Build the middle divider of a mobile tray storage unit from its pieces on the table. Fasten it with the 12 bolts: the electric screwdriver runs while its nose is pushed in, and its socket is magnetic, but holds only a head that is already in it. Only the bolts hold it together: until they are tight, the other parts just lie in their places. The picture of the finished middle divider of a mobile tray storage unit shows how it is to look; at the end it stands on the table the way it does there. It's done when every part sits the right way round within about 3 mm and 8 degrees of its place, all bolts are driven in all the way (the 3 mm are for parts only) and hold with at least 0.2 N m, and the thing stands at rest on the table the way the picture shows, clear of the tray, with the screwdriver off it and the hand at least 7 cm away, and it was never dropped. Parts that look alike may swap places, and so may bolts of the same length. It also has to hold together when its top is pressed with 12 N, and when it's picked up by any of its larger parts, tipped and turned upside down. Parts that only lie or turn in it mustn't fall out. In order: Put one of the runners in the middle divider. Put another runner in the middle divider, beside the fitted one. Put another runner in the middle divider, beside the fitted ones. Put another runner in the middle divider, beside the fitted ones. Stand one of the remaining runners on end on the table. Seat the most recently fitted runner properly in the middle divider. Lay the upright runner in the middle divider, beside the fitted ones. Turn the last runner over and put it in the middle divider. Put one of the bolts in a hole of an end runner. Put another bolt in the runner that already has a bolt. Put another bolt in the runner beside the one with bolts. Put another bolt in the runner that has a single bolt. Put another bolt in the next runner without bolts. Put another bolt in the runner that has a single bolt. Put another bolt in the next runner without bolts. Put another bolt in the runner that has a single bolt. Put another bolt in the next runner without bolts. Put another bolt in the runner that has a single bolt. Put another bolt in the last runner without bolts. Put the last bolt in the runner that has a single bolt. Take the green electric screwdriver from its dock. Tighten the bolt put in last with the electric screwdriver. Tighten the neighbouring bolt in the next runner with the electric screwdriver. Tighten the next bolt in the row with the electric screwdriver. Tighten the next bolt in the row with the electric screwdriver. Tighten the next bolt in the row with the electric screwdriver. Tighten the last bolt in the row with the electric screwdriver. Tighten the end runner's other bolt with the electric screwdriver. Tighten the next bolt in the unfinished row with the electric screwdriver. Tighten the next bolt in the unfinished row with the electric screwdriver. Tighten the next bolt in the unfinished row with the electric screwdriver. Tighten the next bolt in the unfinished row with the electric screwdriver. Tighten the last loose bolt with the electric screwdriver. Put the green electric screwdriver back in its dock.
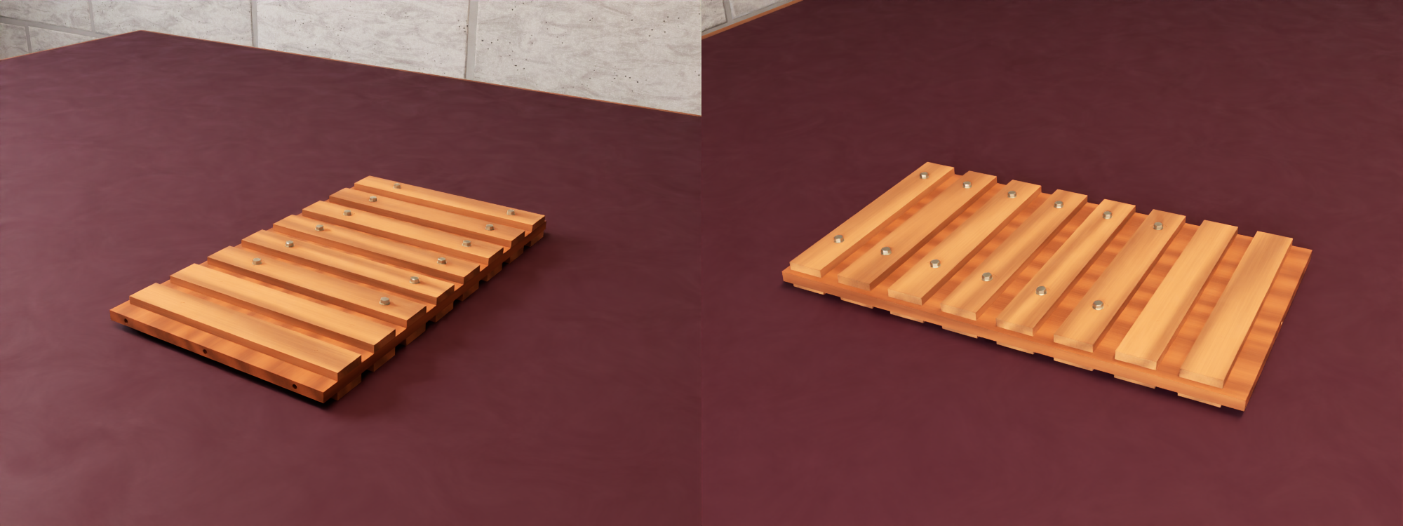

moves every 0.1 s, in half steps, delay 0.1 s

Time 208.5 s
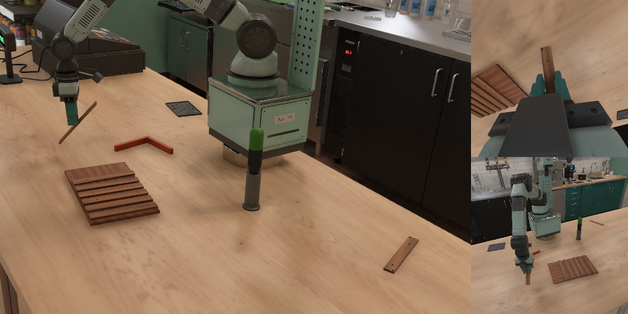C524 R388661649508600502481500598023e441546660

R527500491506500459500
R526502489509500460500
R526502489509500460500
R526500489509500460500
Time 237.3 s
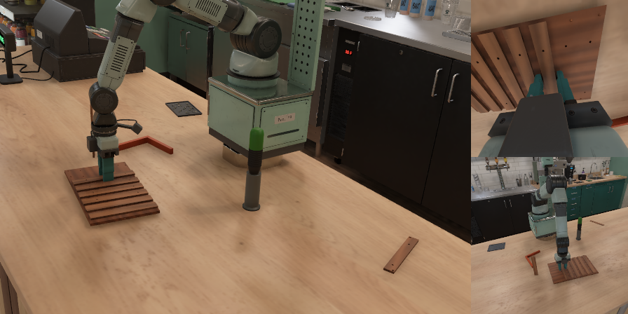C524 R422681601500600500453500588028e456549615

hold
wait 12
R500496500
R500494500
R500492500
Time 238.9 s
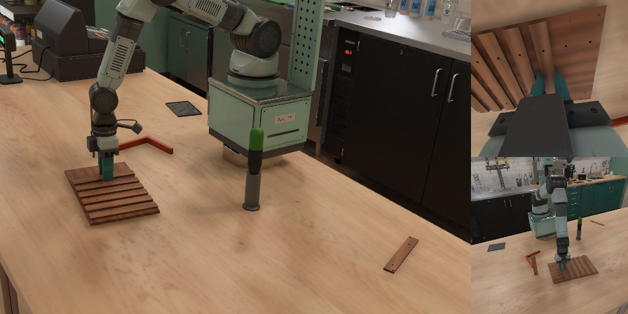C524 R422681601500600500453500588023e456549615

R499490498
R499490498
R500492500
hold
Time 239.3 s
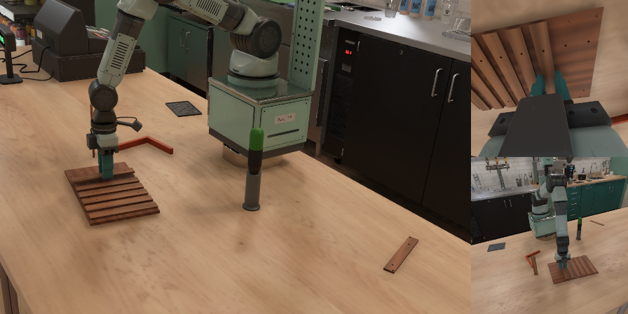C524 R422679601500600500453500588023e457548616

R500498500
hold
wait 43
R502502499
R501506497502502499500
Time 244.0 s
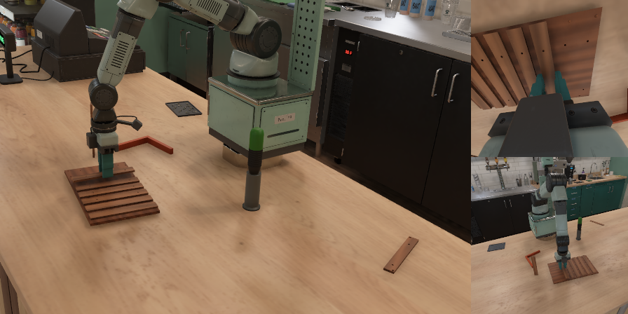C524 R422678601500600500453500588023e457547616

R501508497
R502508499500502500500
R502510499
R500510500500502500500
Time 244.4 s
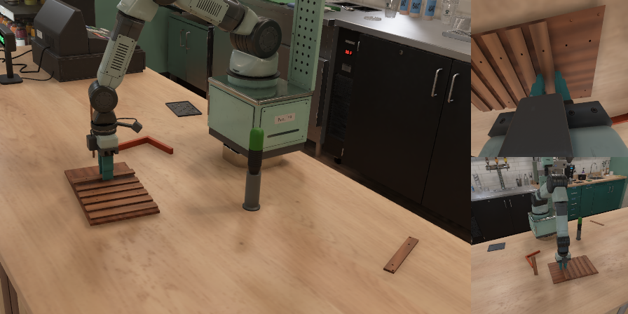C524 R422680601500600500454500589023e457548615

R500506500500502500500
R500504500
R500504500
hold
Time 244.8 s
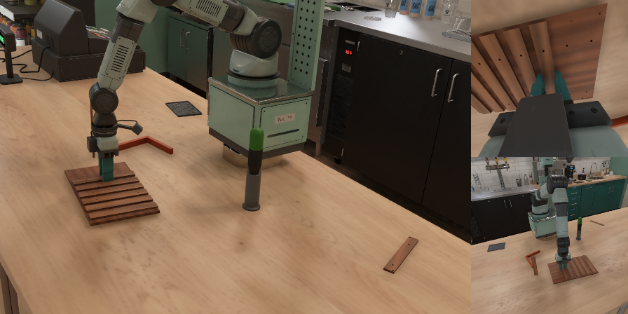C524 R422681601499600500455500589023e456549615

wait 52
R501502502
R501502502501500497515
R501500502501500497504
hold
hold
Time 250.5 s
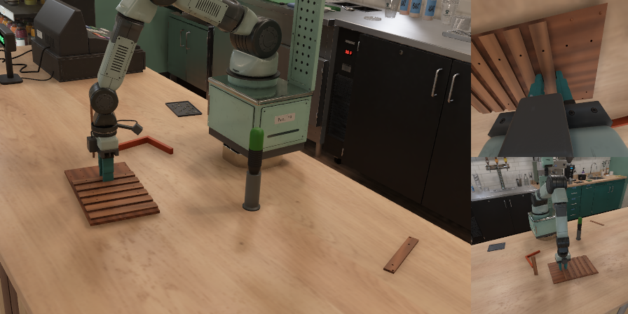C524 R422681601500600499455501589027e456549615

hold
hold
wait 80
R500494500
R500486500
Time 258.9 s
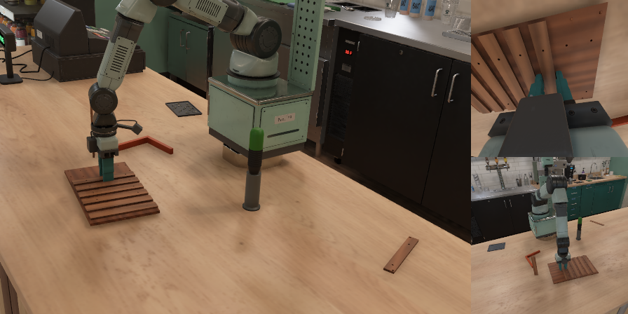C524 R422681601500600500455500589027e456550615

R498474501
R499464503499500503505
R499460505497502506500
R497464511495504512500
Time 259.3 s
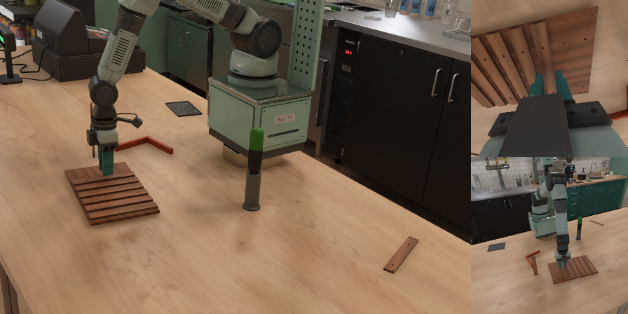C524 R422675601499600499455500589031e458546616

R496470521492506518500
R496478525489508525503
R493484532486512531500
R492488535485512534500
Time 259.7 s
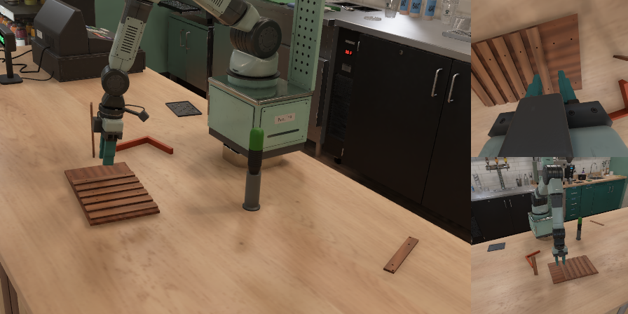C524 R421670606485599493460500592035e460538621

R491488540486512536500
R491488540487512538505
R490486538487512538500
R492486537487510538500
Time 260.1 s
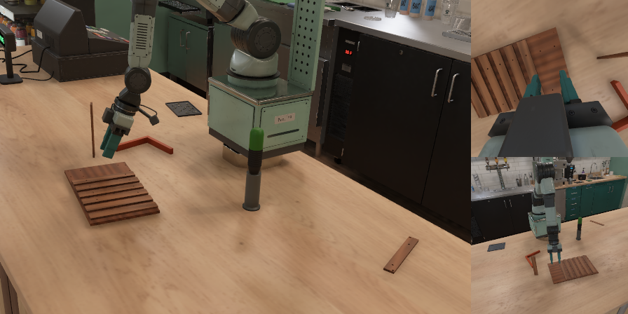C524 R419667614459590487468500595040e457534631

R492488537487510538500
R491490540488510539504
R491488540491510540500
R491488540491510540500
